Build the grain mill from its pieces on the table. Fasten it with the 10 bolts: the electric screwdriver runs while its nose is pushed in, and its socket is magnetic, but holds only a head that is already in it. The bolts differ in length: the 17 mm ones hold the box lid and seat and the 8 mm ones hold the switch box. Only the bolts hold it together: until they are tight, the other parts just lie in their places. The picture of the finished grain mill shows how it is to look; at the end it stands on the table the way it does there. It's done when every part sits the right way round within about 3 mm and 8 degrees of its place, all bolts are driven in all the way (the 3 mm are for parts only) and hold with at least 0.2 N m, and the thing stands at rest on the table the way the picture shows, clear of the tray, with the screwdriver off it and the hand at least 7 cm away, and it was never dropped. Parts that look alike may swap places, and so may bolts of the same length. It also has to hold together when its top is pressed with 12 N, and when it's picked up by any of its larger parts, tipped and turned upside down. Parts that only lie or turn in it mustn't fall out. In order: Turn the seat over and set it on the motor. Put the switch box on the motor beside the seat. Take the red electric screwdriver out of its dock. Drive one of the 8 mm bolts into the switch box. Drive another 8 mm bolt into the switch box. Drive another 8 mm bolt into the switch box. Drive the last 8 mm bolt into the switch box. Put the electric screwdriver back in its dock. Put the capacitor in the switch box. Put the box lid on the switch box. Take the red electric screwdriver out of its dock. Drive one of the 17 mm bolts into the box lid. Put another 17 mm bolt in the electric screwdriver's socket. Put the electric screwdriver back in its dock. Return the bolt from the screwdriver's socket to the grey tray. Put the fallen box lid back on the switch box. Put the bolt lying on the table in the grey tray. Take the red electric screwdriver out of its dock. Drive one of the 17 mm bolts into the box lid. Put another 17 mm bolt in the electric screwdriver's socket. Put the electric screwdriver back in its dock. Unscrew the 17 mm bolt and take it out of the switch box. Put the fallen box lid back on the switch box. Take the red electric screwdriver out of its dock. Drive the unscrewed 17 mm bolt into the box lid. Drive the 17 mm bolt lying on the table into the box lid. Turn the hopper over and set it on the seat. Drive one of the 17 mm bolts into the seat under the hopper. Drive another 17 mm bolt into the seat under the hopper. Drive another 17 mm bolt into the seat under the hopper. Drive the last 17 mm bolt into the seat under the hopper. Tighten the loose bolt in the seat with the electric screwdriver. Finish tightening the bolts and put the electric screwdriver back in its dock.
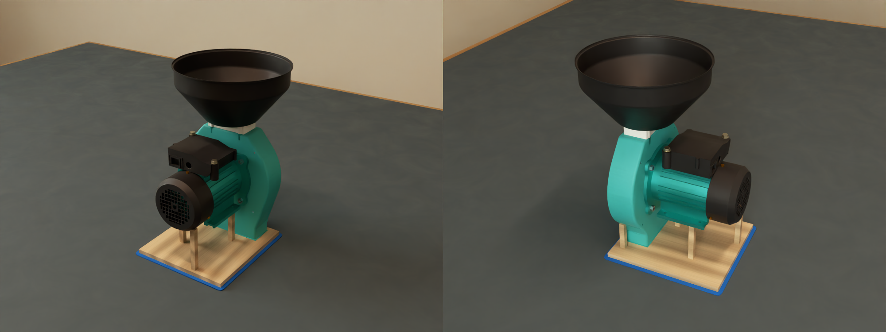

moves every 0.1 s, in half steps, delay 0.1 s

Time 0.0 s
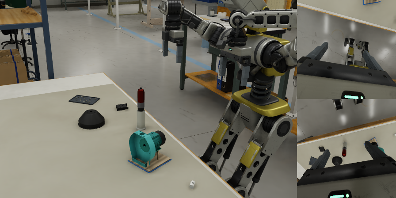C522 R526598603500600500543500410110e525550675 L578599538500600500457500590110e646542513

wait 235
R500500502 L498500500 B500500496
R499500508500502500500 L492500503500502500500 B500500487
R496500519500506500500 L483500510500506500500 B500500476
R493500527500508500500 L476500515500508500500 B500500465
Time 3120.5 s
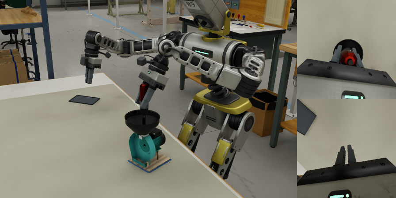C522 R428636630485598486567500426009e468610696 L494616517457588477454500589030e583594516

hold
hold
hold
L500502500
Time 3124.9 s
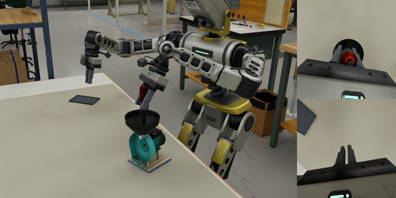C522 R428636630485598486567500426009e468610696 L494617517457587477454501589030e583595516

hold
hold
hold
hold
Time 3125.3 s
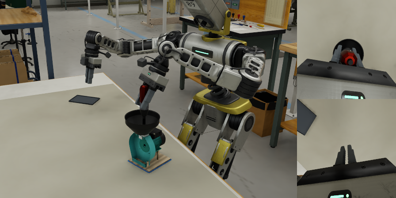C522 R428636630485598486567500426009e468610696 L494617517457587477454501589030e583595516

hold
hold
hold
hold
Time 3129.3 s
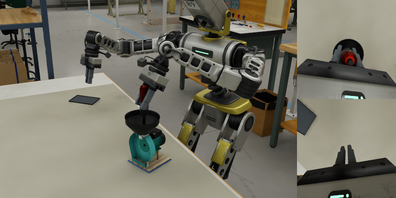C522 R428636630485598486567500426009e468610696 L494617517457587477454501589030e583595516

L498494500
L498488502
L495482511
L492474521
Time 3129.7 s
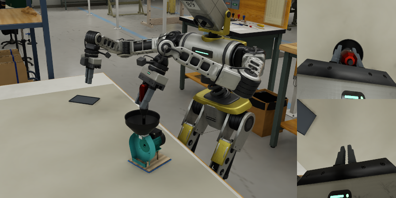C522 R428636630485598486567500426009e468610696 L493615518457587477454501589030e582593516

L490482531
L488494536
L490500531
L491502525e491494505
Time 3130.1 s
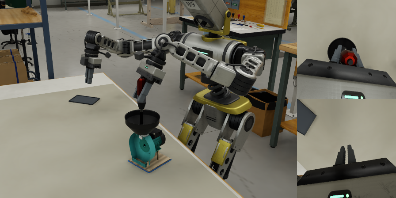C522 R428636630485598486567500426009e468610696 L491613525457587477454501589030e578592518

L496504515
L499504506
hold
hold
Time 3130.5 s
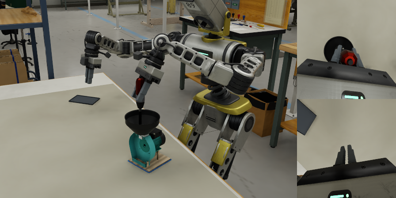C522 R428636630485598486567500426009e468610696 L490614527457587477454501589030e578592518

hold
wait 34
L500500502
L500504502
L502506500
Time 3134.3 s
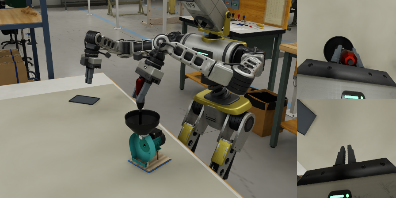C522 R428636630485598486567500426009e468610696 L490615527457587477454501589030e578592518

L502506500
L502506500
L500504500
L500504500
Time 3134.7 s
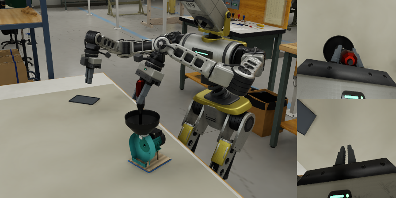C522 R428636630485598486567500426009e468610696 L490616527457587477454501589030e578593518

hold
hold
hold
hold
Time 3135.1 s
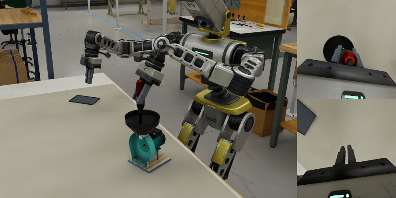C522 R428636630485598486567500426009e468610696 L490616527457587477454501589030e578593518

hold
hold
hold
hold
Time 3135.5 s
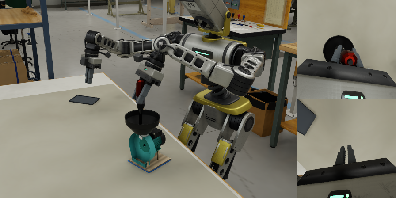C522 R428636630485598486567500426009e468610696 L490616527457587477454501589030e578593518

hold
hold
hold
hold
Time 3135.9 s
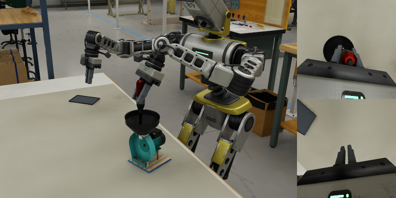C522 R428636630485598486567500426009e468610696 L490616527457587477454501589030e578593518

hold
hold
hold
hold
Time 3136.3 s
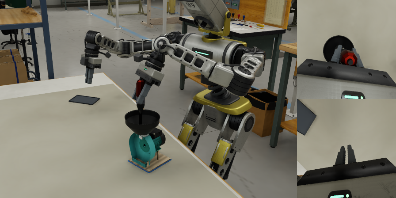C522 R428636630485598486567500426009e468610696 L490616527457587477454501589030e578593518

hold
hold
hold
hold
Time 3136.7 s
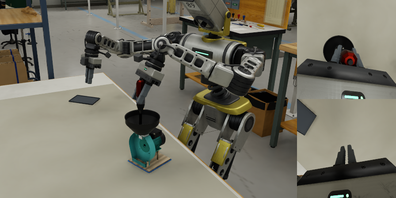C522 R428636630485598486567500426009e468610696 L490616527457587477454501589030e578593518

hold
hold
hold
hold
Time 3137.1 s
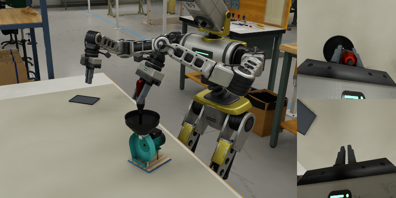C522 R428636630485598486567500426009e468610696 L490616527457587477454501589030e578593518

hold
hold
hold
hold
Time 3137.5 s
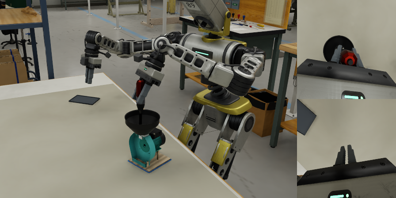C522 R428636630485598486567500426009e468610696 L490616527457587477454501589030e578593518

hold
hold
hold
hold
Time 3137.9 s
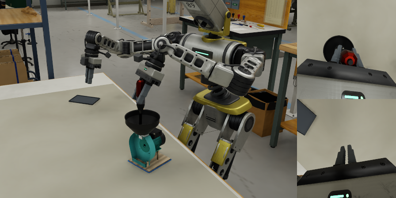C522 R428636630485598486567500426009e468610696 L490616527457587477454501589030e578593518

hold
hold
hold
hold
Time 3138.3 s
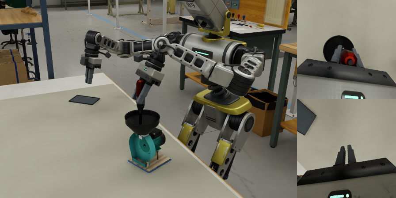C522 R428636630485598486567500426009e468610696 L490616527457587477454501589030e578593518

L500506500
L500508500
L500512500
L500516500
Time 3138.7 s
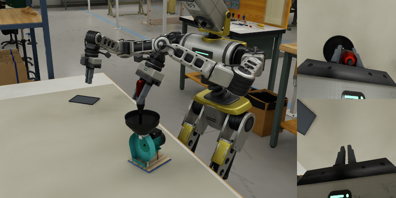C522 R428636630485598486567500426009e468610696 L490616527457587477454501589030e578593518

L500516500
hold
L500512500
hold
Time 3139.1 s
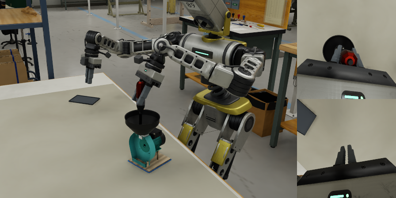C522 R428636630485598486567500426009e468610696 L490617527457587476453500588030e578594518

hold
hold
hold
hold
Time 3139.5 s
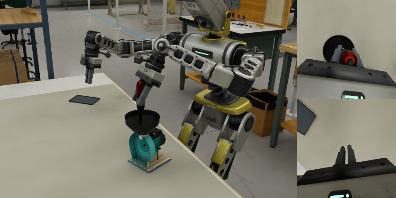C522 R428636630485598486567500426009e468610696 L491617527457587476452500588030e578594518

hold
hold
hold
hold
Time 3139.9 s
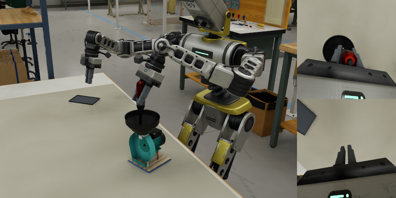C522 R428636630485598486567500426009e468610696 L490617527457587477454501589030e578594518

hold
hold
hold
hold
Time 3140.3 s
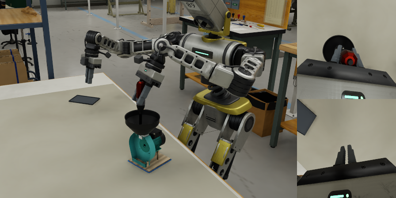C522 R428636630485598486567500426009e468610696 L490617527457587477454501589030e578594518

hold
hold
hold
hold
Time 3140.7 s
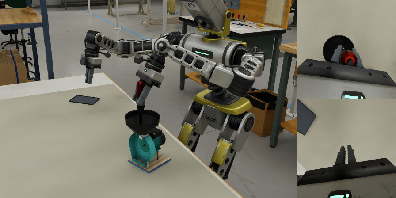C522 R428636630485598486567500426009e468610696 L490617527457587477454501589030e578594518

hold
hold
hold
hold
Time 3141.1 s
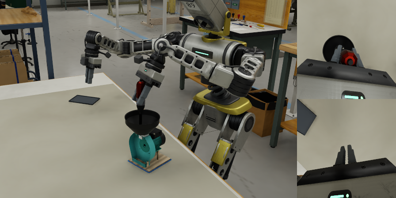C522 R428636630485598486567500426009e468610696 L490617527457587477454501589030e578594518

hold
hold
hold
hold
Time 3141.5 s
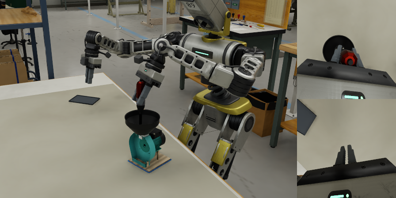C522 R428636630485598486567500426009e468610696 L490617527457587477454501589030e578594518

hold
hold
hold
hold
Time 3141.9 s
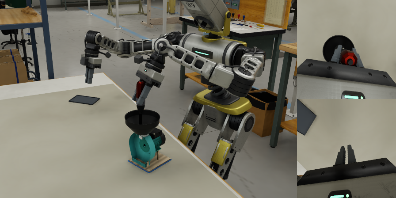C522 R428636630485598486567500426009e468610696 L490617527457587477454501589030e578594518

hold
hold
hold
hold
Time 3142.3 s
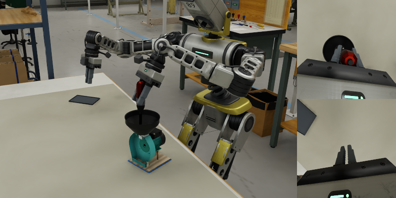C522 R428636630485598486567500426009e468610696 L490617527457587477454501589030e578594518

hold
hold
hold
hold
